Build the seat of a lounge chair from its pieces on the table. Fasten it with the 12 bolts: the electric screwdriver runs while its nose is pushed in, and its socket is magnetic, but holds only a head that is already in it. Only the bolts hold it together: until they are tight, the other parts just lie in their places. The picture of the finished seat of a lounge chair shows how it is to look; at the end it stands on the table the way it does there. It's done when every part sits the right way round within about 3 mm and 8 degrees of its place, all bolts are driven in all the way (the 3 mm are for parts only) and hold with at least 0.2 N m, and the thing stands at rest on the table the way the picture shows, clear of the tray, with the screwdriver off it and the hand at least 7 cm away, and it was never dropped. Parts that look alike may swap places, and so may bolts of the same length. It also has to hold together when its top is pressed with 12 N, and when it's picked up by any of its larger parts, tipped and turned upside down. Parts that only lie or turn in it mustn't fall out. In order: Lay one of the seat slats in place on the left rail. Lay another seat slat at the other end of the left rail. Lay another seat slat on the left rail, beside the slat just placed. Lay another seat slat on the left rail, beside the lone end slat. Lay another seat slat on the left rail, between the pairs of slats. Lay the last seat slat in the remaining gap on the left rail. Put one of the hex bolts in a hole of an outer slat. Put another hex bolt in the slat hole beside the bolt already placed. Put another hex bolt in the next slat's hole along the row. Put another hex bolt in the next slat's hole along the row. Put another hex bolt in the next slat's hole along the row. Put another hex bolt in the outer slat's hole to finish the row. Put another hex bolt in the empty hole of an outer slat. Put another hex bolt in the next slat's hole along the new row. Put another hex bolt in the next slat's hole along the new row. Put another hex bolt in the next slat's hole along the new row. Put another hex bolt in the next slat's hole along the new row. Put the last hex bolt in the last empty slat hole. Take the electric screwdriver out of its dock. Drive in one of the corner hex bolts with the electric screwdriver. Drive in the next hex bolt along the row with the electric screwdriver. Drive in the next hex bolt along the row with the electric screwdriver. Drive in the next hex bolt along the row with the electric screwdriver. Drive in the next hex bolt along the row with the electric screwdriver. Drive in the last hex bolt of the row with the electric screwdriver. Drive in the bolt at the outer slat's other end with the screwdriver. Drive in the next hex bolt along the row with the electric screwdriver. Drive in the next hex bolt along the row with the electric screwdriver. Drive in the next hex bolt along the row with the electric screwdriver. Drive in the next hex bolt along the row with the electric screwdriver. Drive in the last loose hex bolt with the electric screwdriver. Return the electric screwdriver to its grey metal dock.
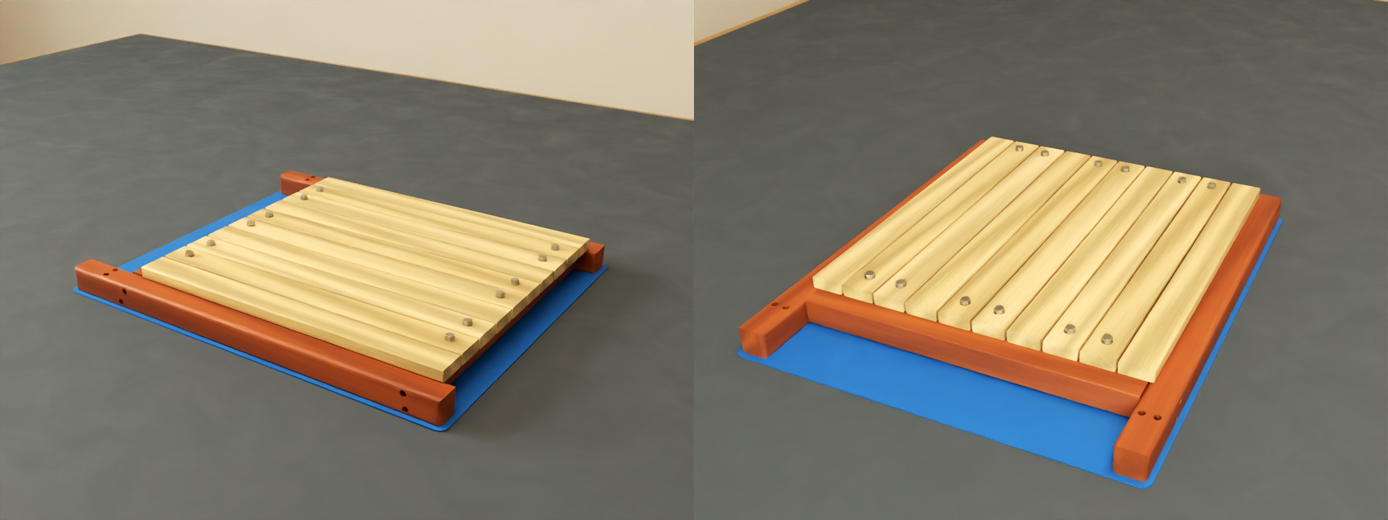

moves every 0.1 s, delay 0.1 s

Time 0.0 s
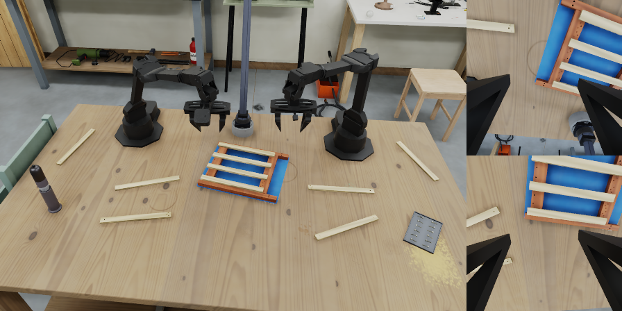C541 R475687495498600501600502492066 L545686498502600501400501509066

R499490501498500498500 L500493500499500502500
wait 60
R496492498498503498500 L504495498498502502500
R492495495497508498500 L510498495498504502500
R484506489497516498500 L518506487498509502500
R476516483496524498497 L525513477498514502500
R467526480496531498500 L530524466498519502500
R460535481495535498500 L533533458498523501496
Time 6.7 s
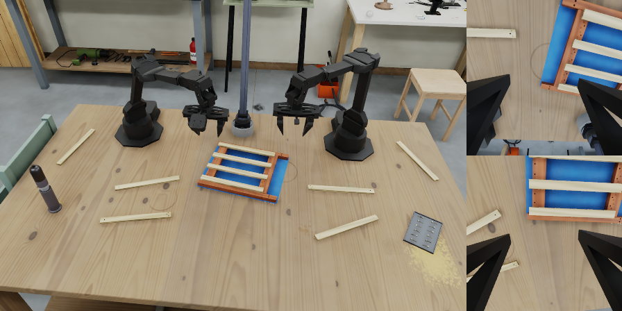C541 R473692492498600501598503479066 L548690495502600501402502519066

R456540486495536499500 L535537453498525501500
R454542491495536499496 L535538451498525501500
R453542498495535499500 L534539450499525501500
R451542503495534499497 L534538450499525500500
R450541508495533498500 L535538451499525500500
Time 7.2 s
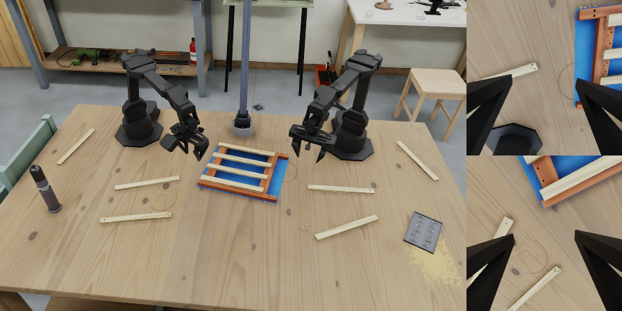C541 R457712487496600500576503435059 L561705478502600500415501553062

R448540512495532498500 L537538452498524500494
R450537516496530499500 L538536451497524500500
R454532518496527499500 L538533450497523500500
R464524516496521499500 L539531450497523500500
R475514512496515499500 L539530450497522500500
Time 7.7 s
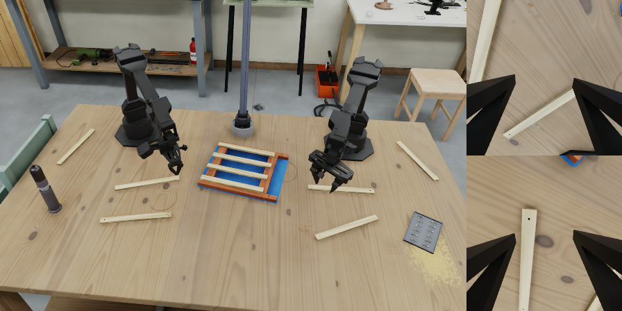C541 R436733494494600500538502407056 L577723458502600499443502582056

R486504506497509498500 L537526449496521500500
R493498502497505498500 L534522451496518500500
L527515458497514500500
R499492497 L518507467497509501500
L510500478497505501500
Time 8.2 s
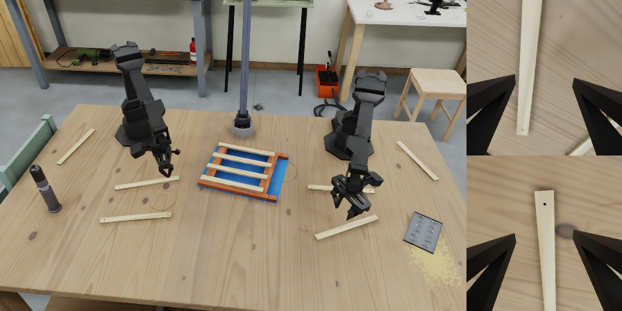C541 R431738497494600499529501404056 L591735442502600498467503594056

hold
L500493490
hold
hold
hold
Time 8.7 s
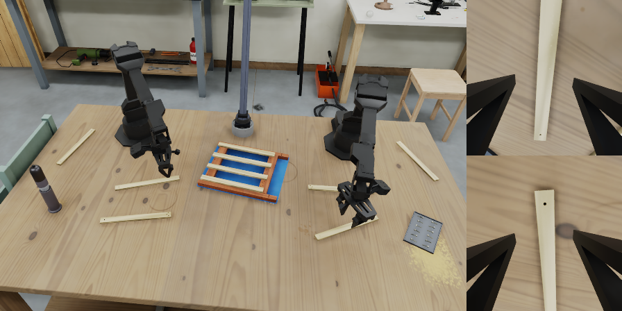C541 R430738497494600499529501404056 L593737439502600497470503595056

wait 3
R498492496
R494493495498500499500
R486495493498500499495
R475498490
R465504488499500499489
R458510487500501499500
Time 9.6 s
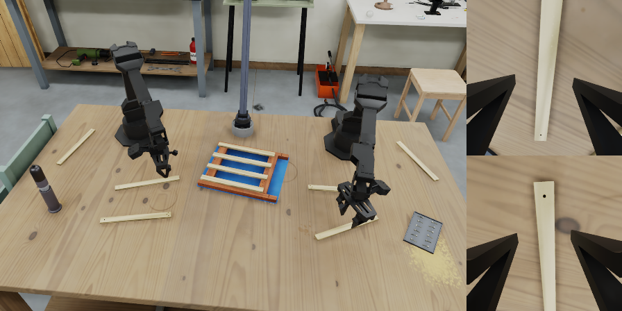C541 R427739496494600500529501404051 L593737438502600497470503595056

R459513489500501500495
R466515491
R476513494500500500495
R486510495
R492507496
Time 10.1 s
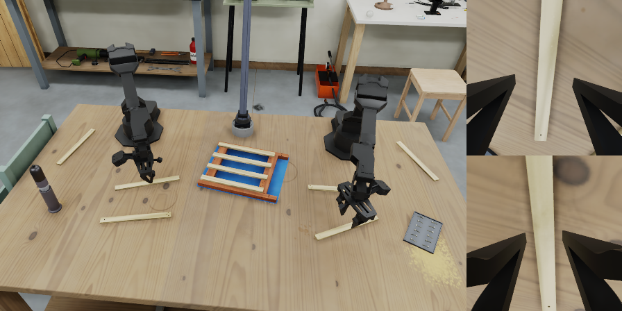C541 R413744492494600501529502404035 L593737438502600497470503595056

R496505497
hold
hold
hold
R499498498499500500479
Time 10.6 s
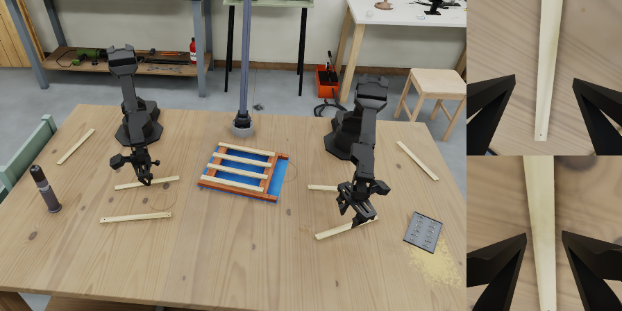C541 R412747492494600501529503404035 L593737438502600497470503595056

hold
hold
hold
R499498498
hold
hold
R499498498499500499490
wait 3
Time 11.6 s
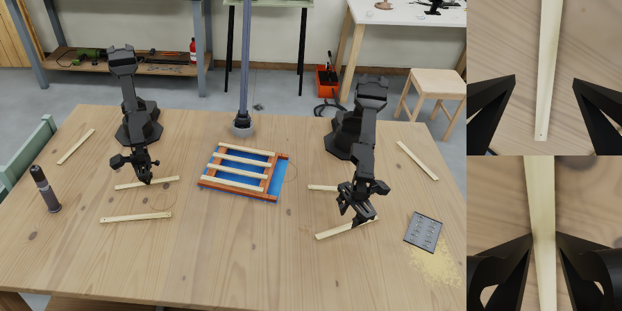C541 R411747492495600501529503404021 L593737438502600497470504595056

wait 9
R500496497
R502489494497500499500
R503480491496500500500
R502469490496499502500
R500456488494498507500
R497445486491497514500
R494438482487495522500
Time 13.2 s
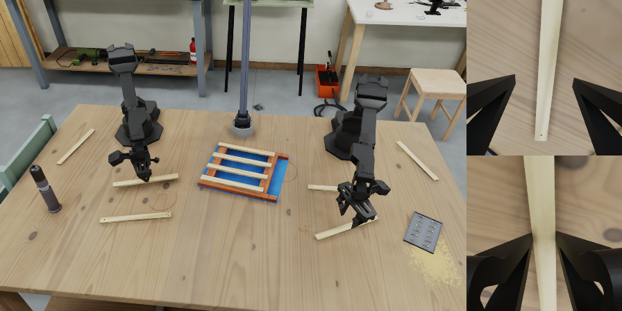C541 R410739491487599500530504405021 L593737438502600497470504595056

R493432474481494529500
R495430467475494532500
R503433460469493533500
R512436457465491530500
R526438456462488526500
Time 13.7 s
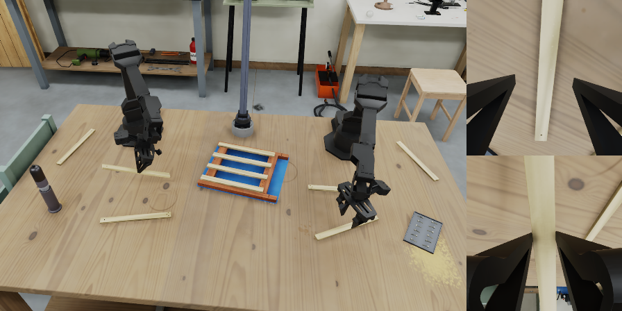C541 R409717480450581470537489408021 L593737438502600497470504595056

R538442458461484522500
R549445462461481518500
R557449467462478515500
R564456474465476512500
R569464481468475511500
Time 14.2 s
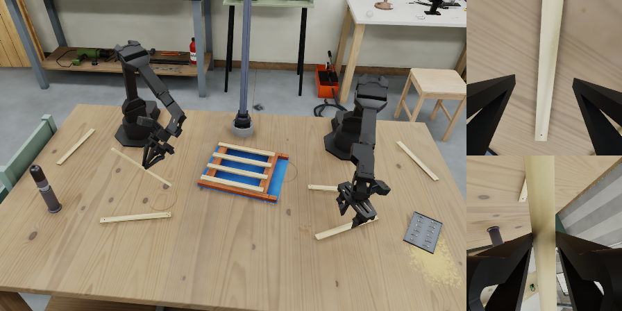C541 R426699466446542427563461432021 L593737438502600497470504595056

R573473490471474510500
R573483498474475510500
R567494505479477510500
R557502508483480510500
R541505508488485509500
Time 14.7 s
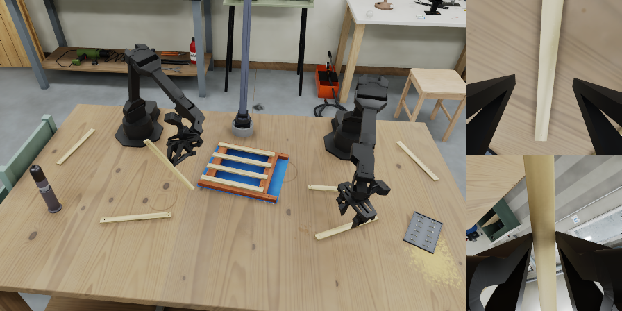C541 R452696465470509405584455470021 L593737438502600497470504595056

R526505506492490506500
R514501504
hold
hold
R503494501498499500500
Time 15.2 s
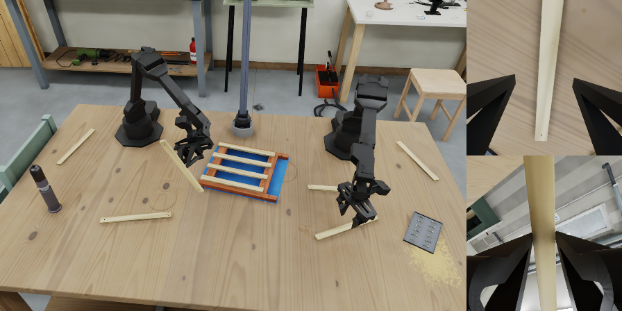C541 R458699467478502403588458479021 L593737438502600497470504595056

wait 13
R502493501499500500500
R500492499501502502500
R498492496504505506500
R496494494509508511500
R495499493515511516500
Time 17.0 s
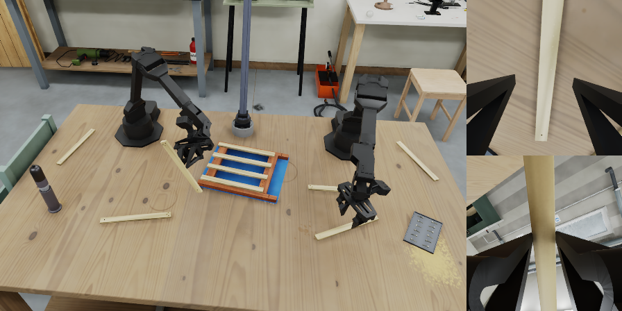C541 R457699466474506404591467474021 L593737438502600497470504595056

R494506494523512520500
R494512496529512522500
R497516499533510522500
R501520502536506521500
R506522505538502519500
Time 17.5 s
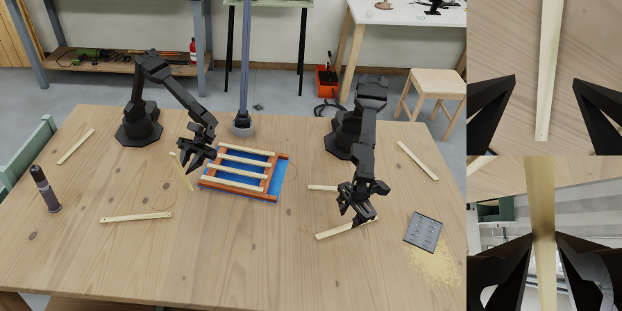C541 R456707466456530415590514458021 L593737438502600497470504595056

R510523508539498517500
R514523510540494515500
R519523512540490512500
R523522513540486510500
R527522515540482507500
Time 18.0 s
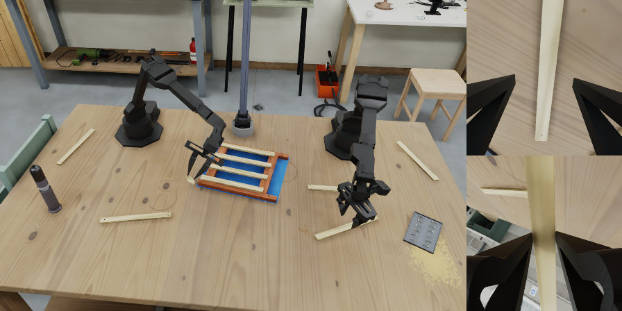C541 R462719471451561437583554488021 L593737438502600497470504595056

R531520517540477504500
R535519519540474502500
R540517520538470499500
R544515521537467496500
R548511522535464492500
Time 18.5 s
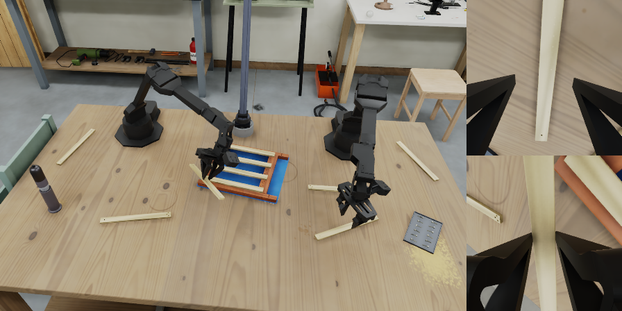C541 R475730480465586464570550551021 L593737438502600497470504595056

R550506522533462489500
R549502520528462487500
R545500518523464486500
R537498513517472487500
R527496509511480489500
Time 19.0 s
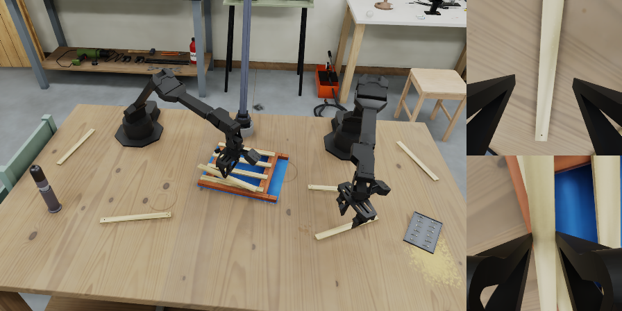C541 R492735489488599490534513593021 L593737438502600497470504595056

R517494503506489492500
R509491499502495494500
hold
hold
hold
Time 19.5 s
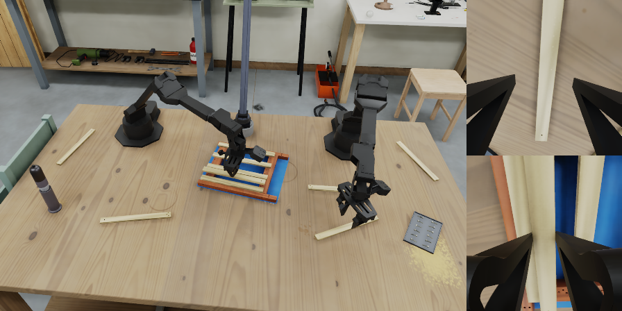C541 R496736491494600496525506597021 L593737438502600497470504595056

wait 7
R504491496
R506493498498499497500
R508497499
R509501499
R508505500499499499500
R506506502500499499500
R505503502500499499500
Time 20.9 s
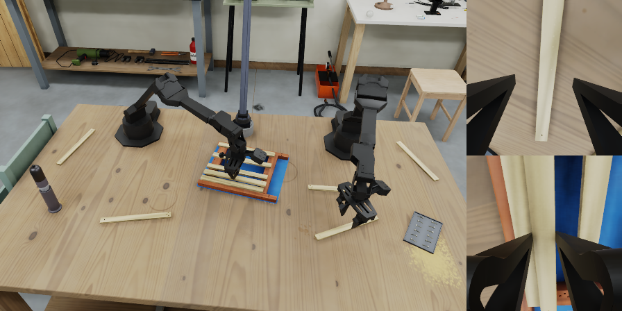C541 R497740491494600496525505597021 L593737438502600497470504595056

R505499502
hold
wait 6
R504492500
R504486498498500497500
R505483497497500497515
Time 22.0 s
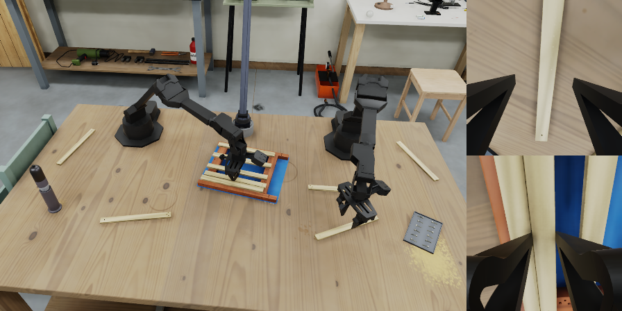C541 R497741491494600496525505597021 L593737438502600497470504595056

hold
R504481496497500496503
R505479495
R506474495496500495500
R507468495496500494500
